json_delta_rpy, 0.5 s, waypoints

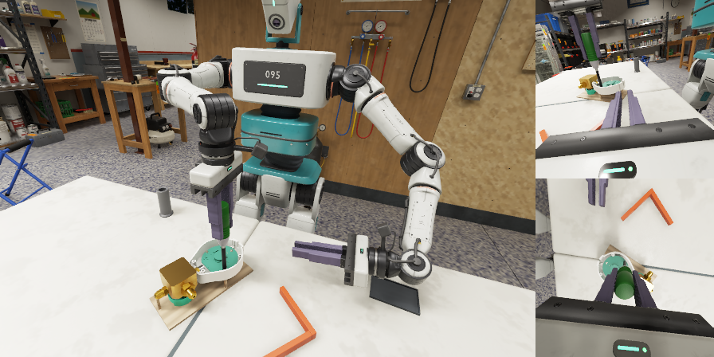R 544 39 182, 0 1 -100, 100 2 0, 33. L 446 199 94, 1 -99 -15, -100 -1 0, 14. Base. Camera 933 280 540, -84 -30 -45, -36 93 4

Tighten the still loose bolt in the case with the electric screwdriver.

{"right": {"position": {"x": 0.1, "y": 0.0, "z": 5.0}, "rotation": {"roll": -0.2, "pitch": 0.1, "yaw": 0.2}, "grip": 0.00}, "left": {"position": {"x": 0.9, "y": 0.1, "z": -0.7}, "rotation": {"roll": -0.1, "pitch": 0.1, "yaw": 0.2}}, "base": {"forward": 0.1, "left": 0.0, "turn_left": -0.1}}
